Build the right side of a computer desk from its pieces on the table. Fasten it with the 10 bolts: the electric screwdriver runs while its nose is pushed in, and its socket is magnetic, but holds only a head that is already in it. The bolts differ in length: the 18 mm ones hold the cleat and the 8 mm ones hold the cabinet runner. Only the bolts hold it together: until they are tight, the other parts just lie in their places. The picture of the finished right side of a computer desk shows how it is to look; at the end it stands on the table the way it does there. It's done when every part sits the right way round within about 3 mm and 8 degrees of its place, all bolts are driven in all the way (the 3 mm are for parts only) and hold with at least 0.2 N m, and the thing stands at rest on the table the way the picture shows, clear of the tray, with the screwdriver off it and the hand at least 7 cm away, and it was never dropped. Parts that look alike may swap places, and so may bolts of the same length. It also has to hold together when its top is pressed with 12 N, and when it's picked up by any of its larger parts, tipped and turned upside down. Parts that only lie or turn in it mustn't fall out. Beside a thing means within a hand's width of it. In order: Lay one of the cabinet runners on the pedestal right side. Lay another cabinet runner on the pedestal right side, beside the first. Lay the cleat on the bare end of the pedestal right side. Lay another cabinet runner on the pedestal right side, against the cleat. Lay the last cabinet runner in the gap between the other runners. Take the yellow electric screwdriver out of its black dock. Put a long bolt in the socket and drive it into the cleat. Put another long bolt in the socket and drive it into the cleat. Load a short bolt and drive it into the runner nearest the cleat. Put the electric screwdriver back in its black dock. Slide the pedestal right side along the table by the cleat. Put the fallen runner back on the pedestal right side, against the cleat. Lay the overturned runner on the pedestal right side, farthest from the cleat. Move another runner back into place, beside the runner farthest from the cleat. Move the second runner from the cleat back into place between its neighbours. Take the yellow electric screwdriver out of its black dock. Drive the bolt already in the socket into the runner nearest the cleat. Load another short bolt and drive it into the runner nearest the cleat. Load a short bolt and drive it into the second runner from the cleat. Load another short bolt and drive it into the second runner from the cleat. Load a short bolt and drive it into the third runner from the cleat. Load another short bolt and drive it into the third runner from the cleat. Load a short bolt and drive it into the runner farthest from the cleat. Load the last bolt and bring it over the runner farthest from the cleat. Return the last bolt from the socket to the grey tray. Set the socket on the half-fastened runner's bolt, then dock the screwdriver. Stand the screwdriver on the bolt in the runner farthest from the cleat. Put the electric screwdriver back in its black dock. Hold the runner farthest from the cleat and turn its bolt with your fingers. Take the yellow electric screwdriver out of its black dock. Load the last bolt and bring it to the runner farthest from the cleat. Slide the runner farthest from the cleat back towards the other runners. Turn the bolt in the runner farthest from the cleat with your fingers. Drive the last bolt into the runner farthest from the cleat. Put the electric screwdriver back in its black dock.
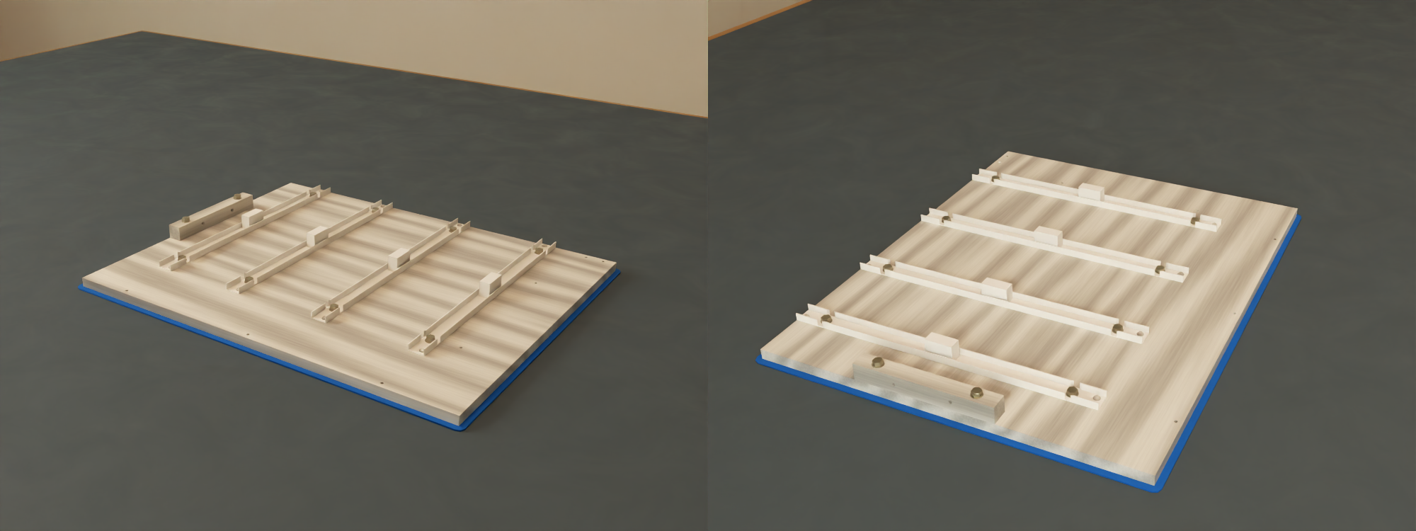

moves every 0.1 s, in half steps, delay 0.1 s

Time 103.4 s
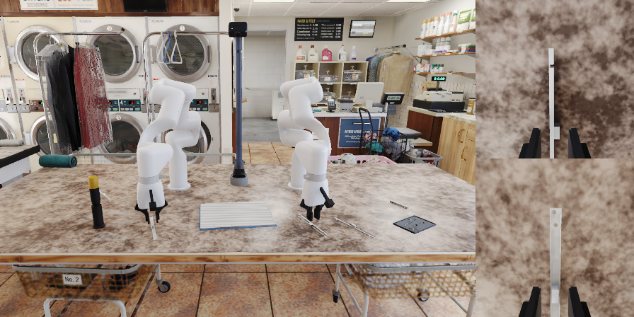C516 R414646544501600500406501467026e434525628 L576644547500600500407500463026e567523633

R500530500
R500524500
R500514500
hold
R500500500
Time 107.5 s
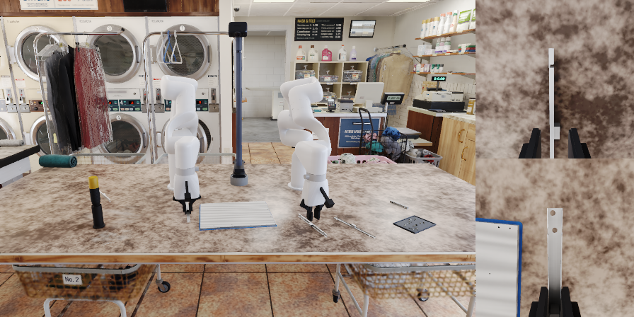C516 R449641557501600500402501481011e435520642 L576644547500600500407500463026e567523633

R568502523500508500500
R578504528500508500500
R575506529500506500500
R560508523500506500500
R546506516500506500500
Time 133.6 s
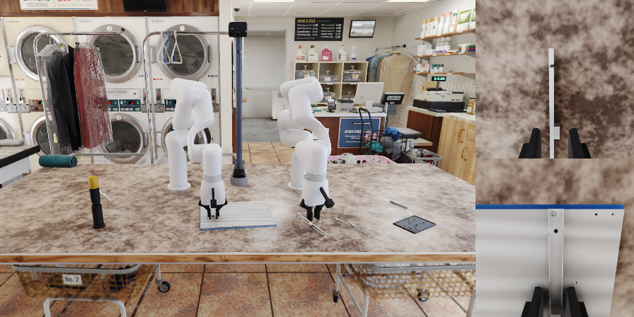C516 R473651565500600500401500490022e446524641 L576644547500600500407500463026e567523633

L492518525
L489522528
L490522524
L492520515
L496520507
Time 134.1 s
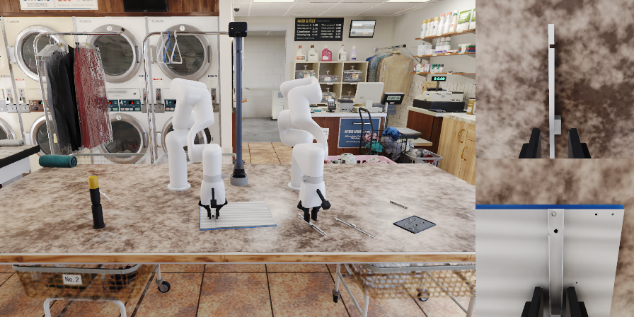C516 R473651565500600500401500490022e446524641 L574648552500600500407500463026e567523634

L500516500
L502516500
L500508498
hold
L500500500
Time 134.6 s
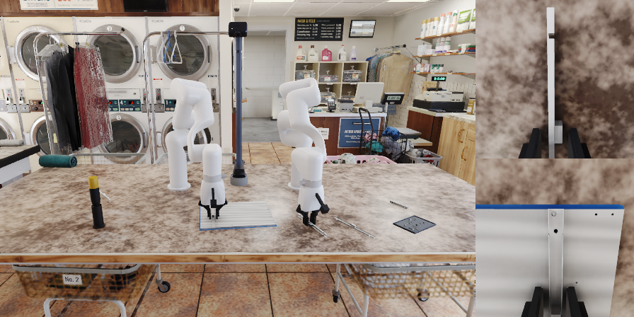C516 R473651565500600500401500490022e446524641 L573652553500600500407500463026e566524632

L502500500500500500474
hold
L500500500
hold
hold
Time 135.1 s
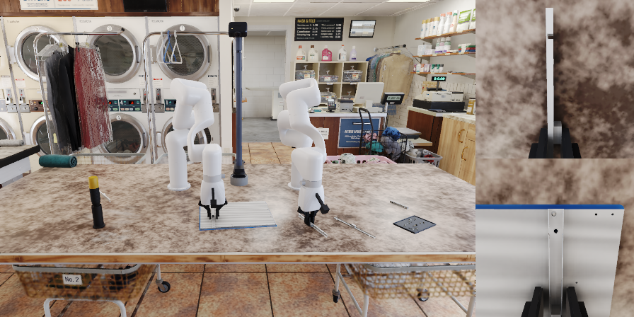C516 R473651565500600500401500490022e446524641 L574652553500600500407500463011e566524632

hold
hold
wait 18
R498500500 L500498500
R498486500 L500482500
R498468500500500500504 L496460501
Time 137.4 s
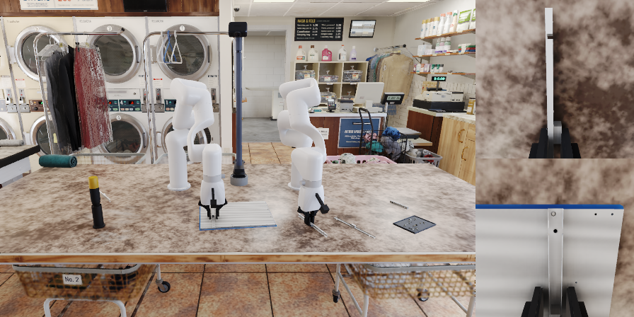C516 R473651565500600501401500490022e446524641 L574652553500600500407500463011e566524632

R505446497499500496500 L472446503500504508500
R509434498501502490500 L444440511499508518500
R520426493502504476500 L424442516498512524500
R534422488502504461500 L413442519499514529500
R539422485501506455500 L411450519499514529500
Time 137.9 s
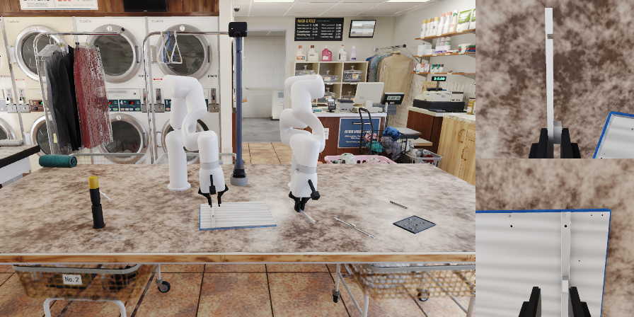C516 R477632563517599500402517492026e433518647 L558636556483599500406484471011e575518644

R543418486502506451500 L407450516497514530500
R543418484503506449500 L407454518497514530500
R543420486503506447500 L407456518497514530500
R538428487503506453500 L407458518496514532500
R530444487503504462500 L411460517494512532500
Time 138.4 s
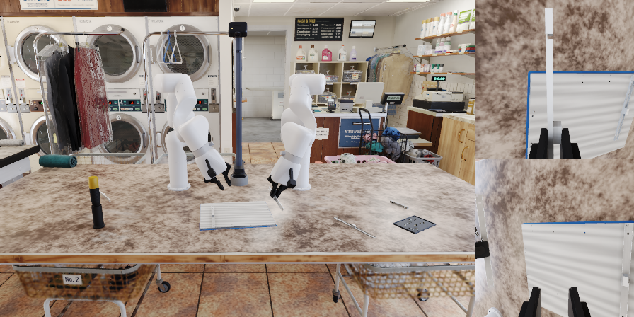C516 R488613560556583500417556497026e426516651 L535624561460591500410460483011e579516650

R523458489503502470500 L420466515493510527500
R512472493503502480500 L433474512495508521500
R507486498501502490500 L446478509495508519500
L448480510496506517500
L446482511496506517500
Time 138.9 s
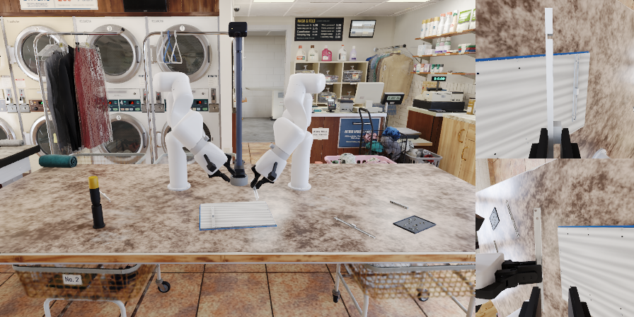C516 R492604558571571499429571500026e424516651 L516616564440580500420441493011e579516652

R500502500 L439482512493508521500
L448486512494506517500
L465490510497504512500
L483492504498502508500
hold
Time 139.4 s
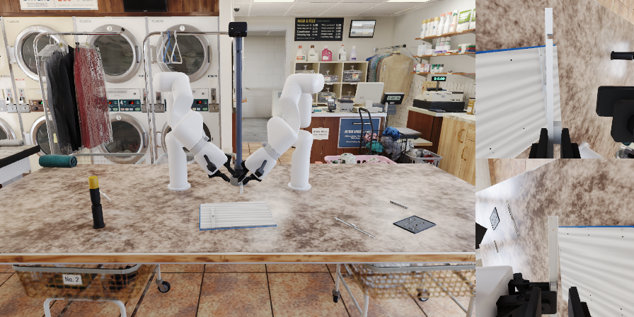C516 R492604558571571500429571500026e424516651 L503612567430571500429430500011e578516652

hold
hold
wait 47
R508508500
R523520500
R532530502
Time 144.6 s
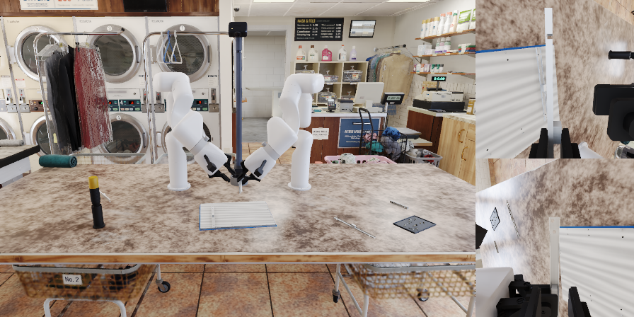C516 R492605558571571499429571500026e425516650 L503612567429571500429429500011e578516652

R533530500
R525524500
R520518501
R509510498
hold
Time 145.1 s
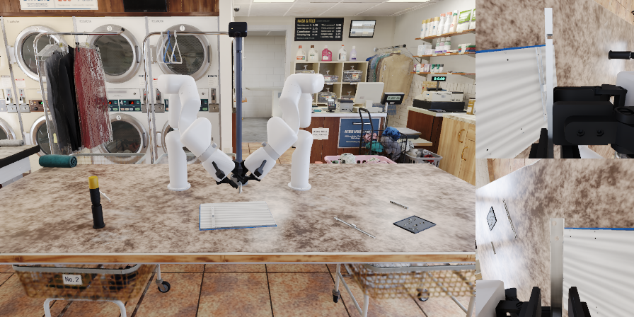C516 R500612558571571500429571500026e431518647 L503612567429571500429429500011e578516652

hold
R500500500502500500474
hold
hold
hold
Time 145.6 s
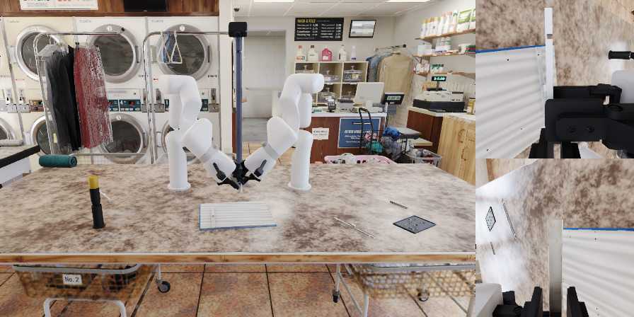C516 R501612558571571500429571501018e432518646 L503612567429571500429429500011e578516652

R500498500
hold
hold
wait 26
L498502500500500500515
hold
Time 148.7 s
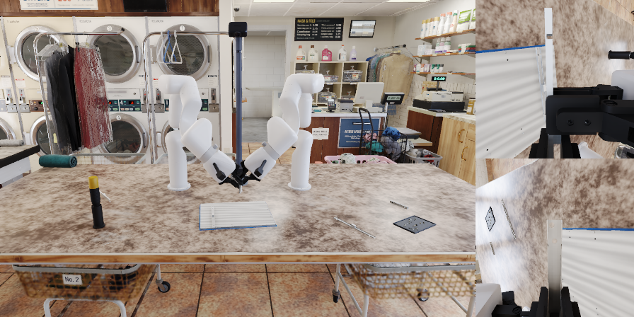C516 R500612558570571500429570501011e432518646 L503612567429571500429429500011e578516652

hold
hold
hold
hold
hold
